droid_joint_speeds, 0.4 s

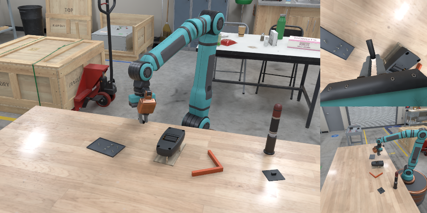R joints 26 -12 120 8 68 -66, 504 -182 122, 12 8 -99, -61 79 -1, 14. Camera 1648 191 787, -87 -23 -44, -26 97 1

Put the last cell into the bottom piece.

[-0.24, 0.04, -0.03, 0.14, 0.05, -0.48, 1.00]
